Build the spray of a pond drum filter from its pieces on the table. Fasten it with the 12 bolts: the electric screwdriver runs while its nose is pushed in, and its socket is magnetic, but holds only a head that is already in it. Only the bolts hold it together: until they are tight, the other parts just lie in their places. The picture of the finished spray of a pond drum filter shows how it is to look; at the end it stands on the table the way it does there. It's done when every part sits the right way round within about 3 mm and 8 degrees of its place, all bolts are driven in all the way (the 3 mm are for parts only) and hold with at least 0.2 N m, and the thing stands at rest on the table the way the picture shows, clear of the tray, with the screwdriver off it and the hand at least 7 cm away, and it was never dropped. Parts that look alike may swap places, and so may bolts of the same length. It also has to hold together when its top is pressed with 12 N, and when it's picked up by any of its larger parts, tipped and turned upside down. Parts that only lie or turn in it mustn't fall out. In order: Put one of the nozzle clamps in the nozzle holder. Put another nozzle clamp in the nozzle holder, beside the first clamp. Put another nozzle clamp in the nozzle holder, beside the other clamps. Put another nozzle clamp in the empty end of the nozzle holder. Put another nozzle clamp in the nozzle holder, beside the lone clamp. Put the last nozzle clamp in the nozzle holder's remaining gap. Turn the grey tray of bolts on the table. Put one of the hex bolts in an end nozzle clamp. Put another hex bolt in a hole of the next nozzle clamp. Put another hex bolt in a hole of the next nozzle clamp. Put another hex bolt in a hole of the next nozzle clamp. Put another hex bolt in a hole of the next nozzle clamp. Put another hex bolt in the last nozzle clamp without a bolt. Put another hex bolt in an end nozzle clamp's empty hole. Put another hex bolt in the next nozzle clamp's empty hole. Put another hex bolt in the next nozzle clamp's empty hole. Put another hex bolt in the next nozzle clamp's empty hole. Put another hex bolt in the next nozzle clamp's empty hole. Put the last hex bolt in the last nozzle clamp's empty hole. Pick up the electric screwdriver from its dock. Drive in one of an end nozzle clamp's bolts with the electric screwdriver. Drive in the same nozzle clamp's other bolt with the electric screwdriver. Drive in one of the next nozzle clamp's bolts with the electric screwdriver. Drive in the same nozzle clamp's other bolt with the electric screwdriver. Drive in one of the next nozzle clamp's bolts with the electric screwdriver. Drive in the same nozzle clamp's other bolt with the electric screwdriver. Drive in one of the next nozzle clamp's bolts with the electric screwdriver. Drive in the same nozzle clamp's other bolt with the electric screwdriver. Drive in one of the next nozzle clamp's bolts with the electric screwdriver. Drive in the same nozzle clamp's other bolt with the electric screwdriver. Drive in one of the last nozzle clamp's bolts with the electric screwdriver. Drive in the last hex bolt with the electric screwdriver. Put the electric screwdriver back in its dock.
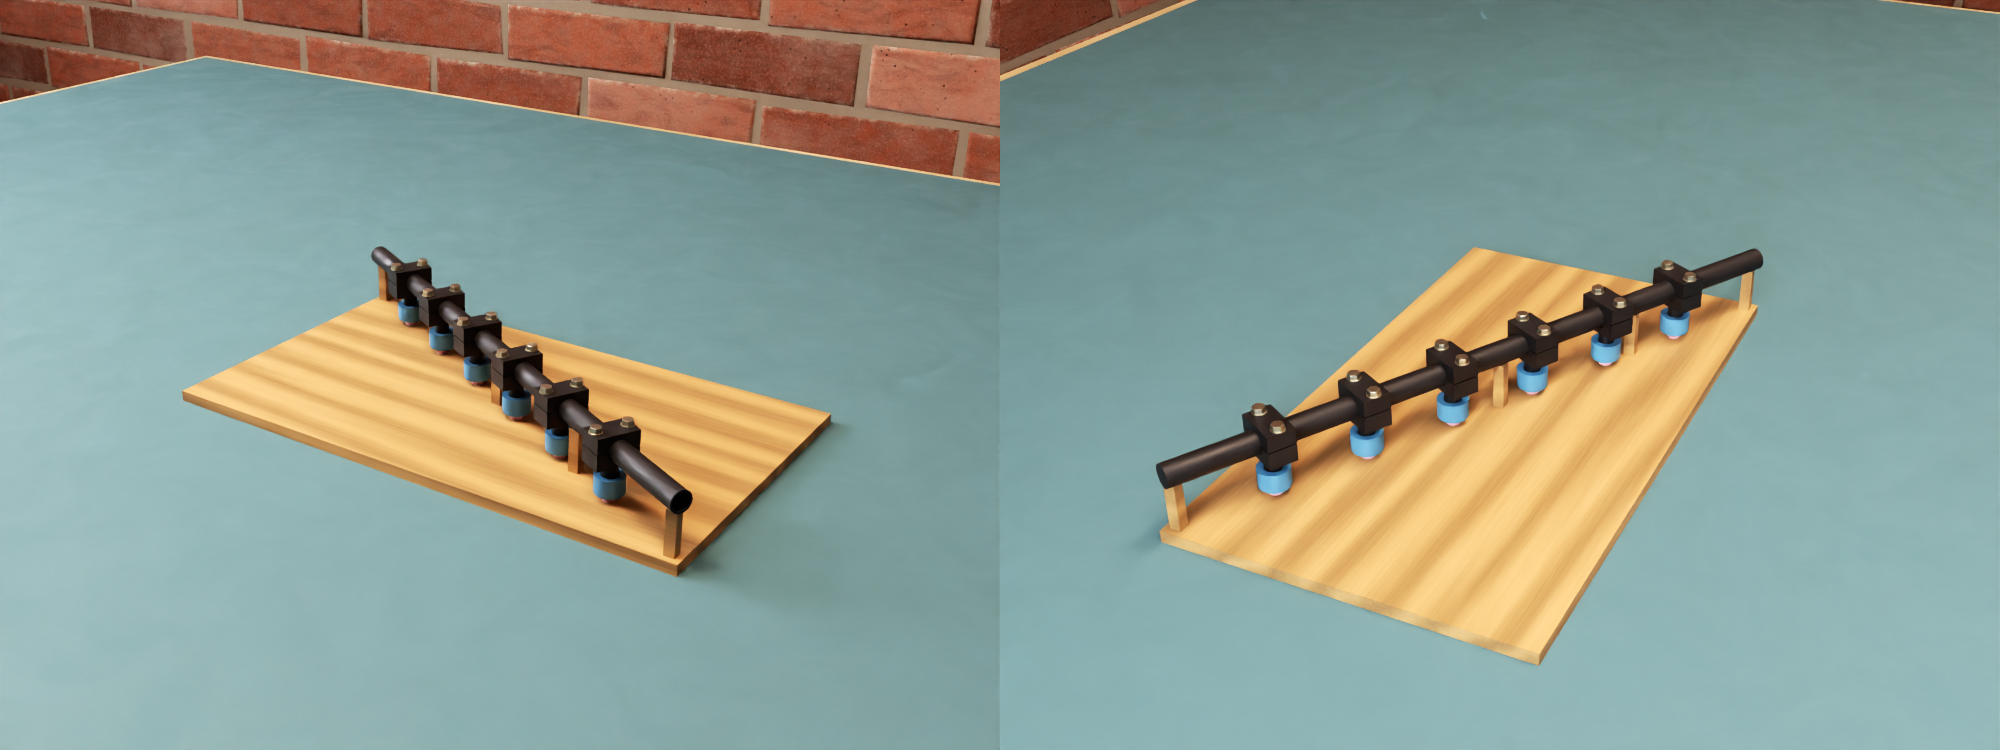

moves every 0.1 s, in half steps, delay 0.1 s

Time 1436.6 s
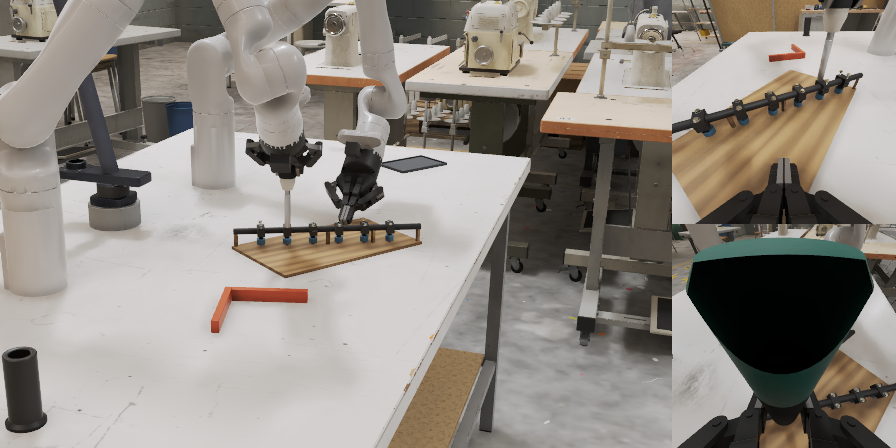C518 R477605644505565576600501493030e441491617 L504638672475558422405501532000e515515722

hold
hold
hold
hold
hold
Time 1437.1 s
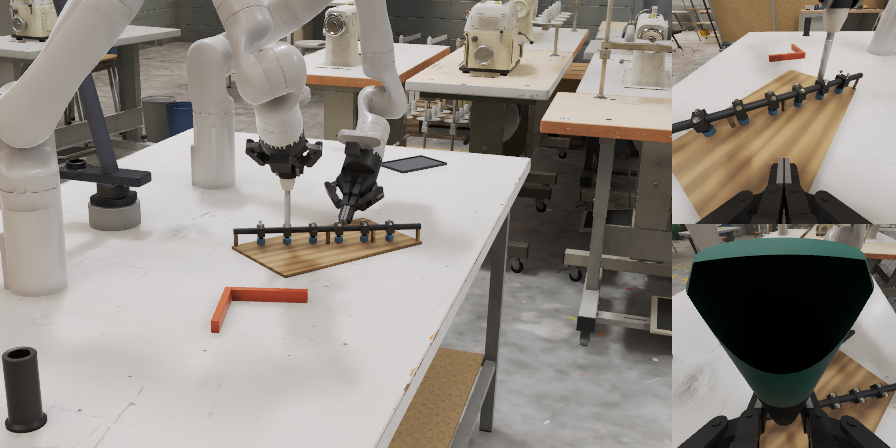C518 R477605644505565576600501493030e441491617 L504638672475558422405501532000e515515722

hold
hold
hold
hold
hold
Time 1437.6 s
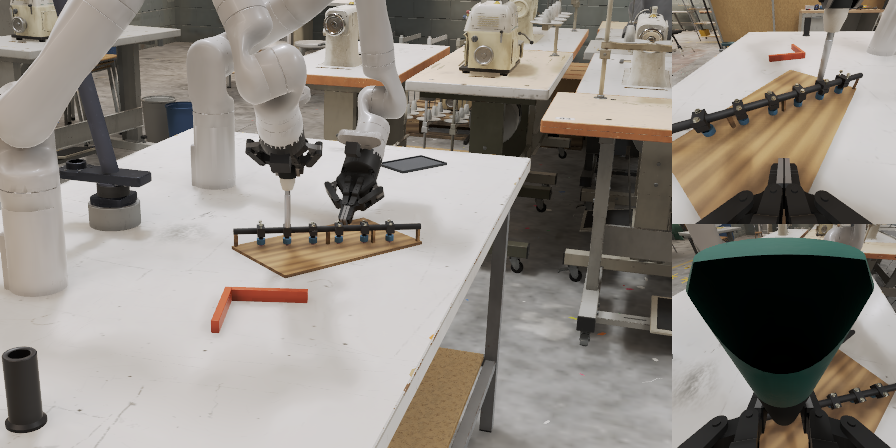C518 R477605644505565576600501493030e441491617 L504638672475558422405501532000e515515722

hold
hold
hold
hold
hold
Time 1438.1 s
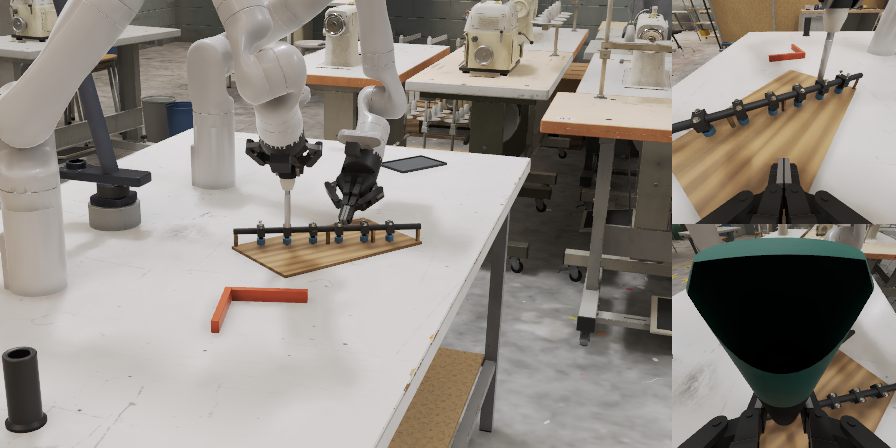C518 R477605644505565576600501493030e441491617 L504638672475558422405501532000e515515722

hold
hold
hold
hold
hold
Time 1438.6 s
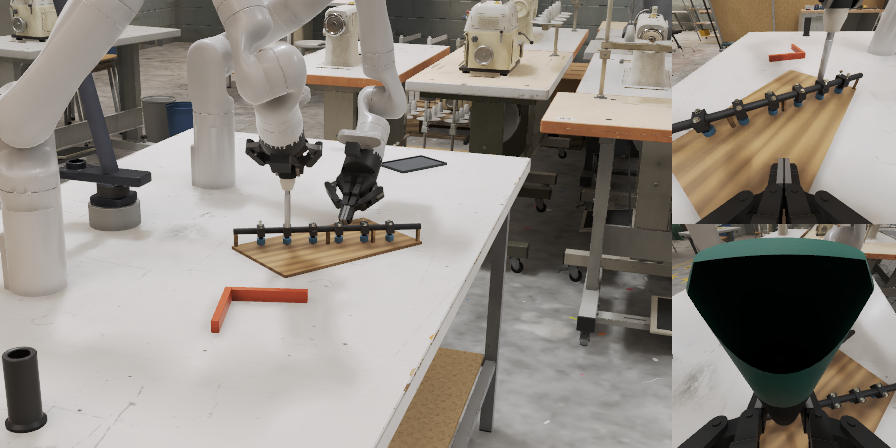C518 R477605644505565576600501493030e441491617 L504638672475558422405501532000e515515722

hold
R501506502
R503502501e501504508
R500494500
R500488500
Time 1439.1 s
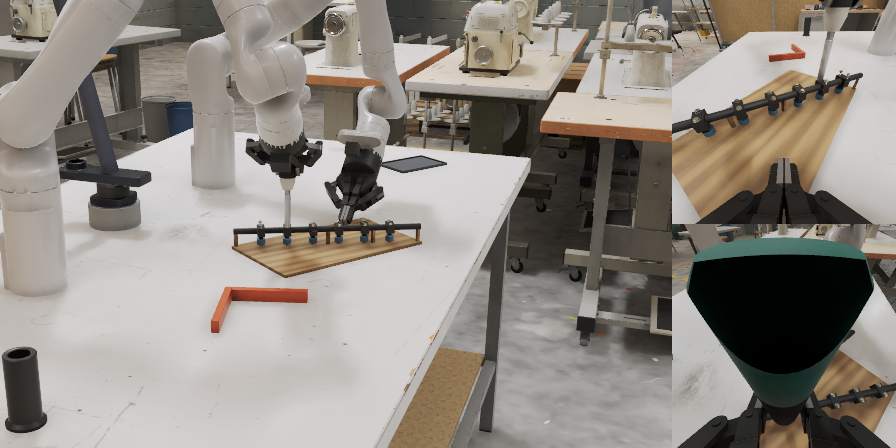C518 R477605644505565576600501493030e441491618 L504638672475558422405501532000e515515722

R500482500
R501474504
R500478511
R498488518
R498494518
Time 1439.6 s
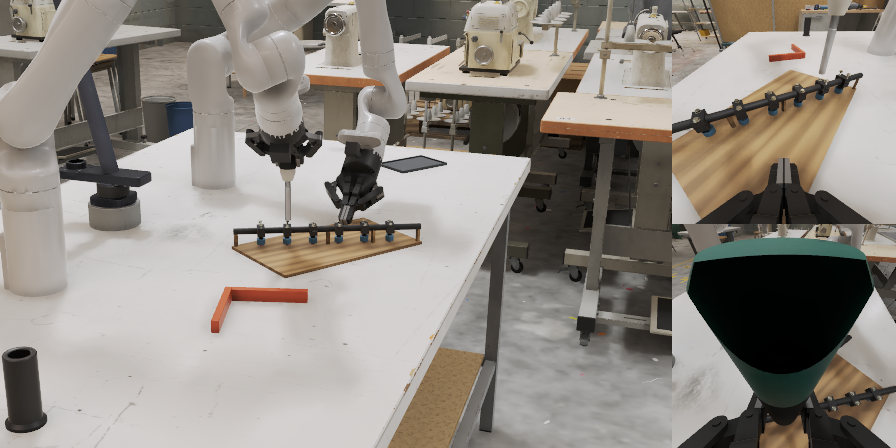C518 R477601645505565576600500493030e437488618 L504638672475558422405501532000e515515722

R497496516
hold
hold
hold
hold
hold
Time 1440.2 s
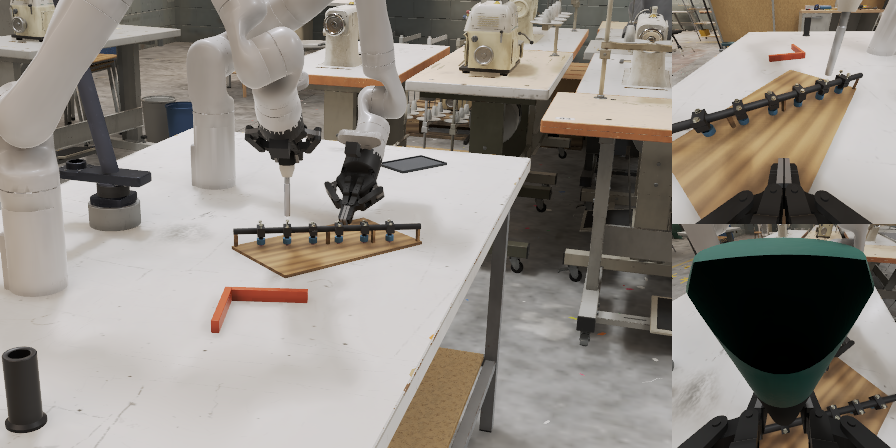C518 R477600648505565576600500493030e435487620 L504638672475558422405501532000e515515722

hold
hold
hold
hold
hold
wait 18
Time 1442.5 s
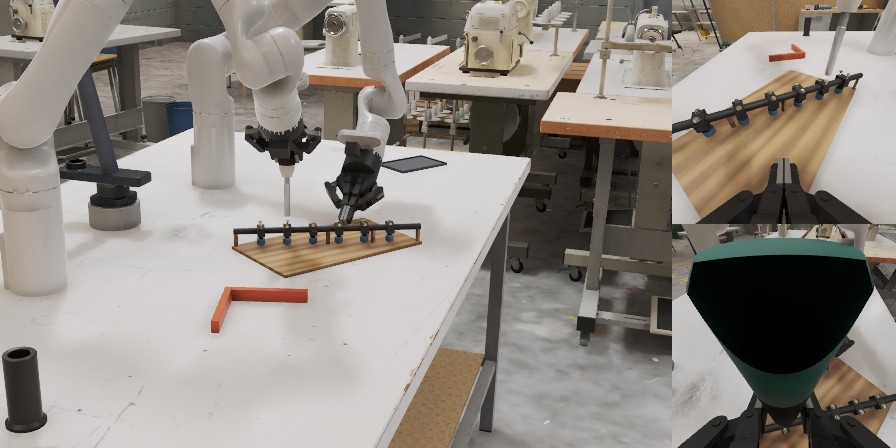C518 R477600648505565576600500493030e435487619 L504638672475558422405501532000e515515722

hold
hold
hold
hold
hold
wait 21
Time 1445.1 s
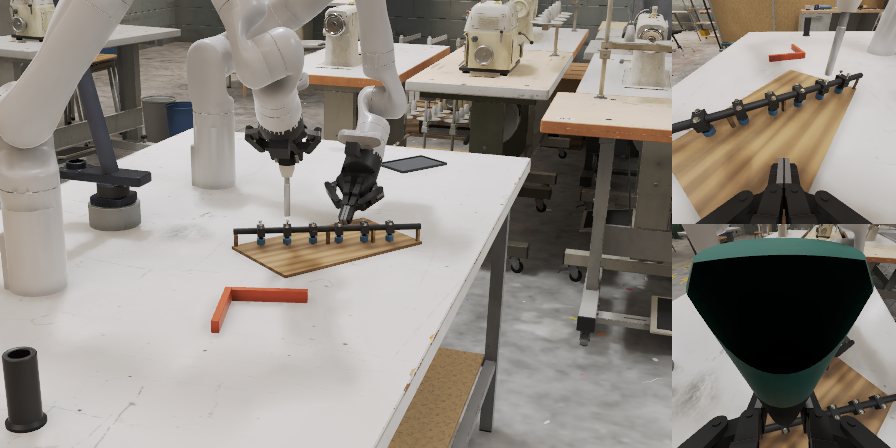C518 R477600648505565576600500493030e435487619 L504638672475558422405501532000e515515722

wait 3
R500502500
R501504502
R501508502
R502506499
R499506498
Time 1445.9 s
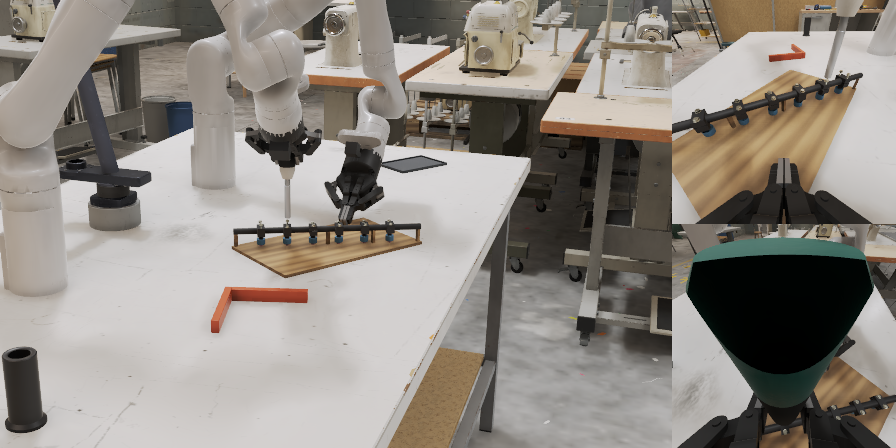C518 R477602649505565576600500493030e436488620 L504638672475558422405501532000e515515722

hold
R498502501
R500502500
hold
R499502498
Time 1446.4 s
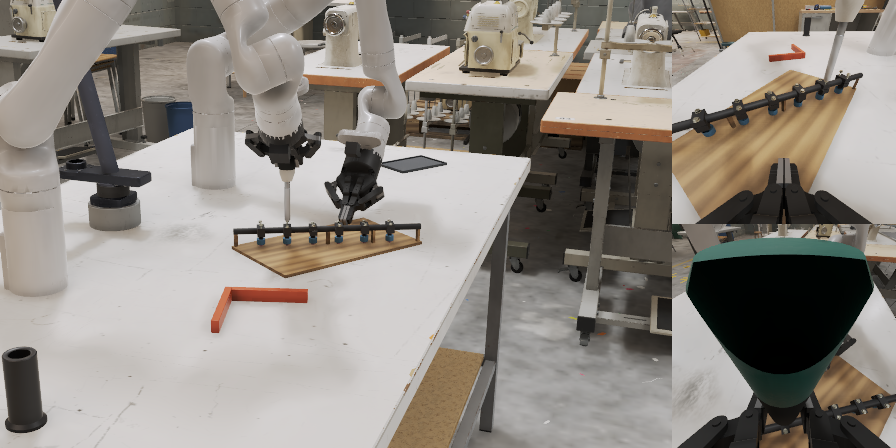C518 R477603649505565576600500493030e437488620 L504638672475558422405501532000e515515722

hold
R499502498
hold
hold
hold
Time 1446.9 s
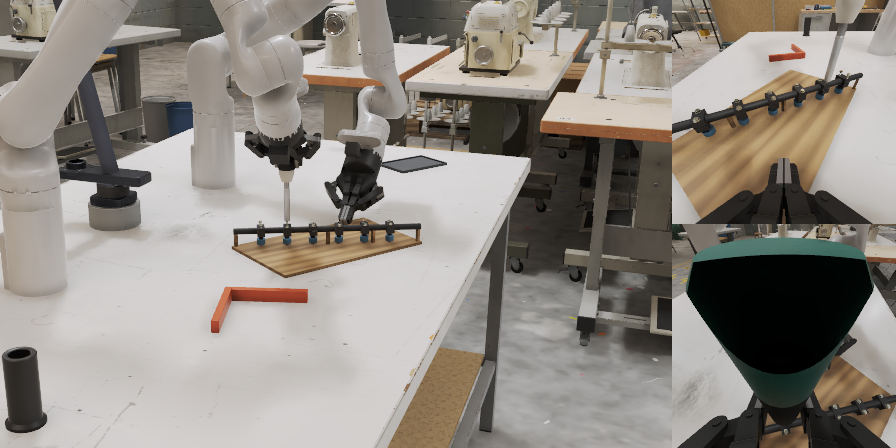C518 R476603649505564576600500493030e437489620 L504638672475558422405501532000e515515722

hold
hold
hold
hold
hold
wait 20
